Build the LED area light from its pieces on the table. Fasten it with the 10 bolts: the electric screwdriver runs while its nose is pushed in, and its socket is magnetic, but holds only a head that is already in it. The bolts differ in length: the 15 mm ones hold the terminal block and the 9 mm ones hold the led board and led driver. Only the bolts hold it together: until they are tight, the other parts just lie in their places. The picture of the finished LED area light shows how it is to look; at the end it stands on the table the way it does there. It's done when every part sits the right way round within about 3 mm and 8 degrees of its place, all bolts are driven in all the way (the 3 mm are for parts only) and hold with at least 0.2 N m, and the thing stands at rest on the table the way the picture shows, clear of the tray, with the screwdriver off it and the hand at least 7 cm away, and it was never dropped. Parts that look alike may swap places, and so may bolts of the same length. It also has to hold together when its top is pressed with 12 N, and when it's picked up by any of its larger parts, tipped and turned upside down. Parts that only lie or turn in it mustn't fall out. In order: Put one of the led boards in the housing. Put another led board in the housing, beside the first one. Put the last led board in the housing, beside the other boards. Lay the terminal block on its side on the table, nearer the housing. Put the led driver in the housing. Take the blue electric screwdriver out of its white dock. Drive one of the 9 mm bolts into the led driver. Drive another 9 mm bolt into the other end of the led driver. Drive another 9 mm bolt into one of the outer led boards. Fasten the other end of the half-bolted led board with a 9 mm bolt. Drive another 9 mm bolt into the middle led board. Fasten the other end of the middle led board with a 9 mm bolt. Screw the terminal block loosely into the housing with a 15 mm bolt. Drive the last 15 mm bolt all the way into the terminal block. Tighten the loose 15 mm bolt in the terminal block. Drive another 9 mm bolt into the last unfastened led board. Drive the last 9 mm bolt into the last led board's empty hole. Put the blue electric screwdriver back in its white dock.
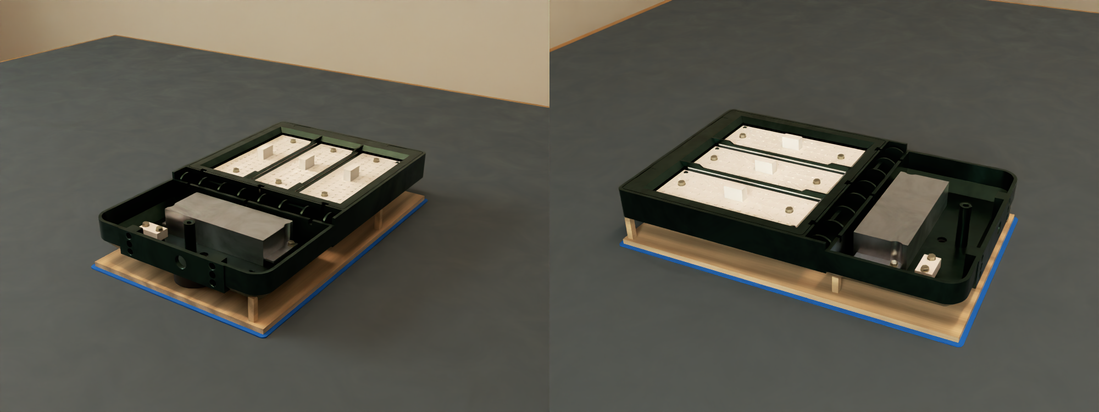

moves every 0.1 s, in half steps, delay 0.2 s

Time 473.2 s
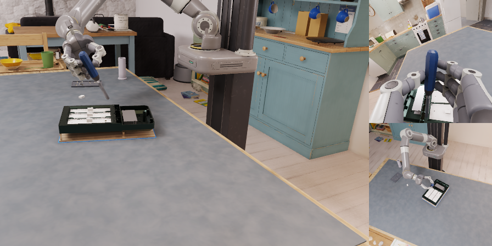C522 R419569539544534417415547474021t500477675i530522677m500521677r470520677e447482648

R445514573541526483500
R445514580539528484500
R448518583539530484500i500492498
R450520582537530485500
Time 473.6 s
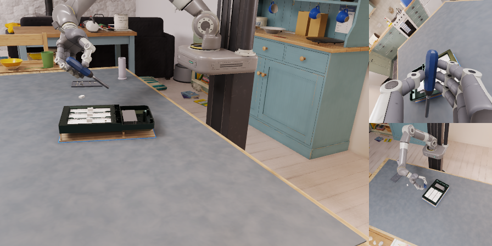C522 R407573555534554423421561508021t500477675i530522677m500521677r470520677e453475645

R450520584534530488500
R451522586533530490500
R451520588533532490500
R451516586531532491500i500491497
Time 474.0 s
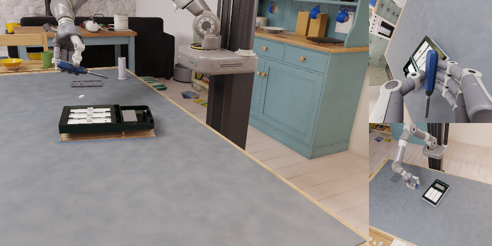C522 R396577574524571433435562543021t500477675i530522678m500521678r470520677e456472643

R452516590529532493500
R455518591528532496500
R455516591526532496500
R454516589526534496500
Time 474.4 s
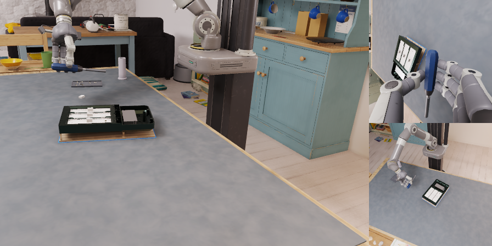C522 R385581594513583446453553570021t500477675i530522678m500521677r470520677e456471642

R454516589525534499500
R455516587523534499500
R459516586523536499500
R460518588523536501500r500489497
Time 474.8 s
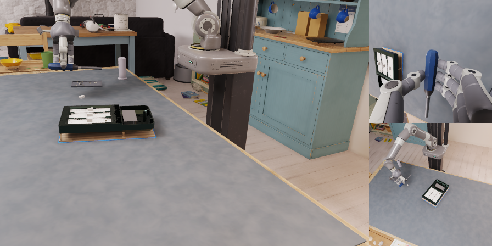C522 R374585614503592460475539588021t500477675i530522678m500521677r470520677e455473641

R460518589522534504500e490508501
R460514589520534504500
R463516593519536507500r500489496
R465520590519536507500
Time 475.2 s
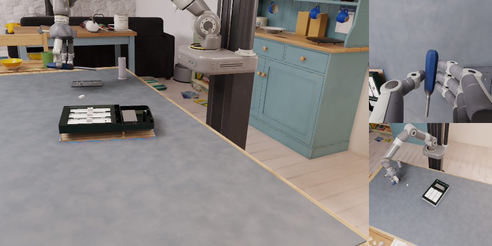C522 R365589634493597476500524597021t500477675i530522678m500521678r470520678e452475640

R465518590517536509500
R465518592517538509500
R468518593518538511500
R470518593517536514500
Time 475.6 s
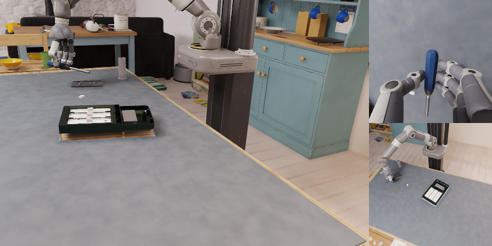C522 R357593654483598492527512595021t500477675i530522678m500521678r470520678e449479639

R470516588515536514500
R474516585515534514500
R480514571512528513500
R485512555510522512500
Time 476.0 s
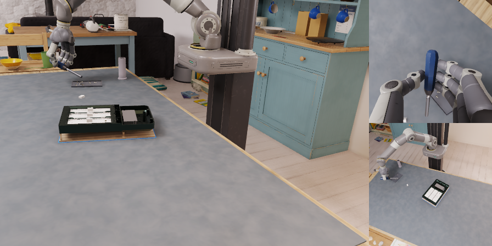C522 R349597674474596509553506585021t500477675i530522678m500521678r470520678e445485638

R490508535507516508500
R495510516503508503500
R497512505502504501500
R501514502
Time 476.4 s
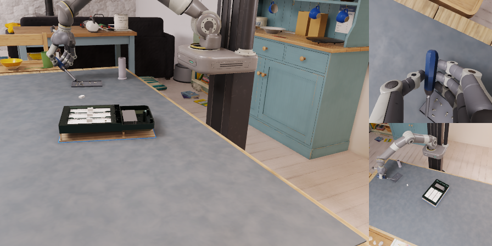C522 R346600684470593519565505576021t500477675i530522678m500521678r470520678e443489637

R503514497
R503512497
R502508499
hold
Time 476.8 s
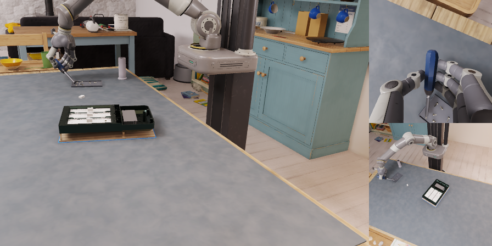C522 R346603685470593520566505575021t500477675i530522678m500521678r470520678e442490636

hold
hold
hold
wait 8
Rr500488496
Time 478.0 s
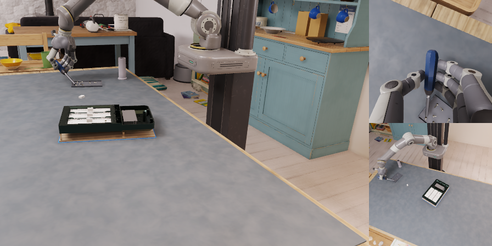C522 R346604685470593520565505575021t500477675i530522678m500521678r470520678e442490637

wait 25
R504500499498502501500
R510502499498506501500
R513502496
R512502490499502498500
R504502484499494498500
R493500477500482500500
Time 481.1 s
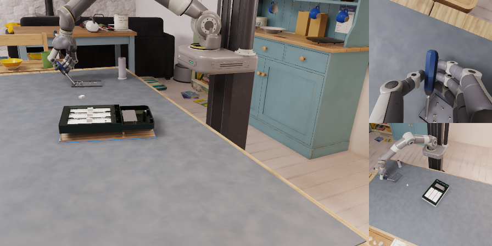C522 R348605684470593520567505574021t500477675i530522678m500521678r470520678e442489635

R483498472500474500500
R477498465500468500500
R476500461500464500500
R478498461500464500500
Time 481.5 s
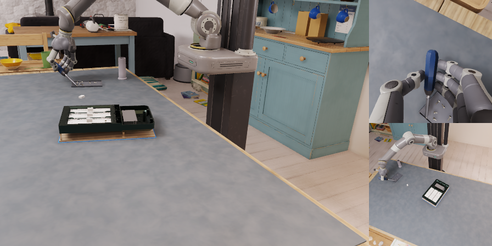C522 R346605679468593516556505583021t500477675i530522678m500521678r470520678e443489638

R481496460501464502500
R485496458501464502500
R492498459498464501500
R494498458498464501500
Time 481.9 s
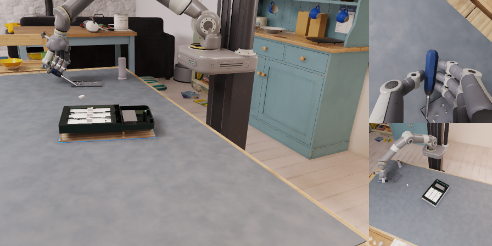C522 R341605670465593507530504595021t500477675i530522678m500521678r470520678e443488641

R499500461500468500500
R503498463500472500500
R509498476498482501500
R517500493498492501500
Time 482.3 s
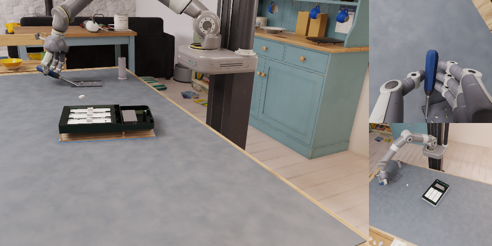C522 R340605661465594498505504600021t500477675i530522678m500521678r470520678e443487645

R519500501
R520498504498502501500
R521498506r500488495
R521500506
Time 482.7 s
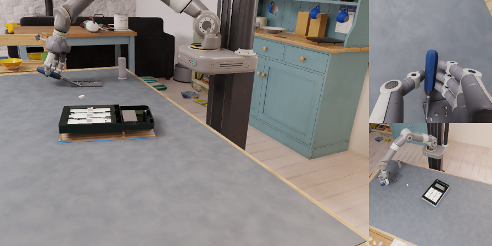C522 R343605660465593495498505600021t500477675i530522678m500521678r470520678e445484646

R518498503
R519498501
R520498502
R520498504i500492498
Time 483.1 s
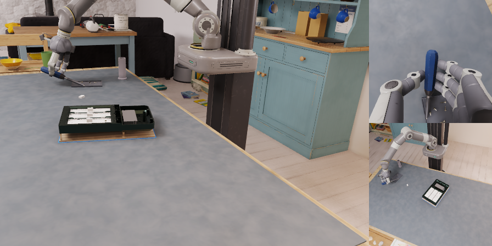C522 R348605661464593495499505600021t500477675i530522678m500521678r470520677e447481647

R520498504
R518500505
R518500505
R518498505
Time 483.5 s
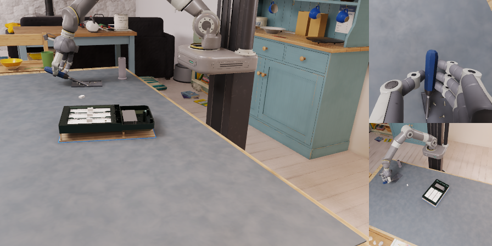C522 R352605662464593495499505600021t500477675i530522678m500521678r470520677e449479648

R520498504
R520498504
R520498504
R520498504
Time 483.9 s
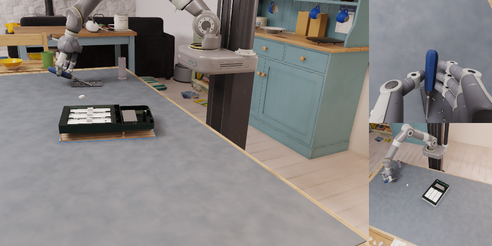C522 R356605663464593495499505600021t500477675i530522678m500521678r470520677e451476649

R520500504r500488496
R520500502e511490509
R520498502
R518498505
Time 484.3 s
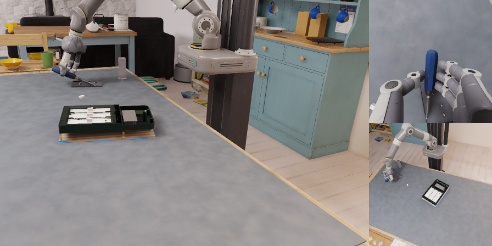C522 R360605664464593495499505600021t500477675i530522678m500521678r470520677e454474651

R516500504
R513498502
R513498500
R510498499
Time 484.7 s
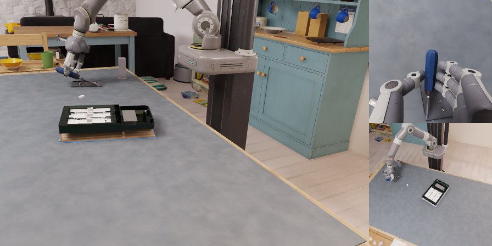C522 R364605665464593495499505600021t500477675i530522678m500521678r470520677e456472652

R508498500
hold
hold
hold
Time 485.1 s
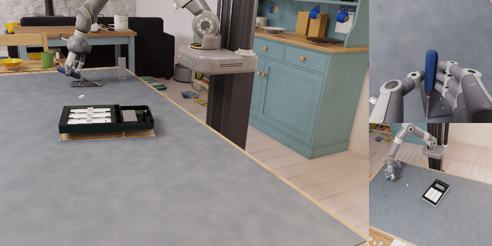C522 R365604665464593495499505600021t500477675i530522678m500521678r470521677e457471652

hold
hold
hold
hold
hold
Ri500491497
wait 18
R506504500493498498500
R507504502487496498500
R506502505483494499500i500492497
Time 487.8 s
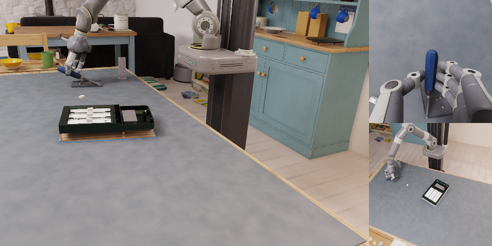C522 R365604665464593494498506600021t500477675i530522678m500521678r470521677e457471654

R505502503484494501500
R504502501494498500500
R506500498508504498500
R504500493518508499500i500491497
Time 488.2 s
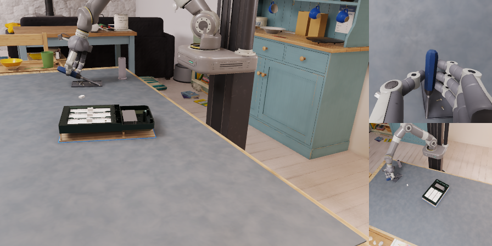C522 R365605666464592483495516599021t500477675i530522678m500521678r470520677e457472662

R504500493520508498500
R505500494520508498500
R505502496522508497500
R505502496520508498500
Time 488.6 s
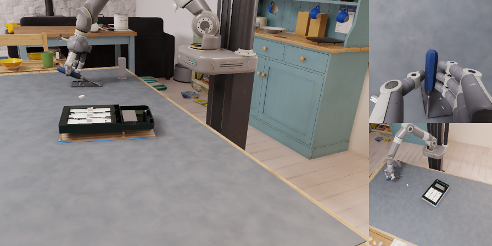C522 R365605665464593496499504600021t500477675i530522678m500521678r470520678e456471649

R505500496516506497500
R504500499508504500500
hold
hold
